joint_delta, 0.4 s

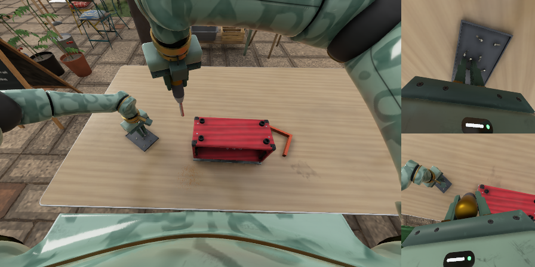R joints 109 6 -85 97 116 -108 106, 463 68 351, 34 11 -93, 34 -94 1, 34. L joints 89 40 -119 79 -108 64 -102, 513 293 18, 0 0 -100, -81 58 0, 11. Torso joints 328. Base. Head 0 57. Camera 140 0 590, 54 0 -84, 0 -100 0

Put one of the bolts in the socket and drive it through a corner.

R501500500500501499500490 L495499500497499495502500
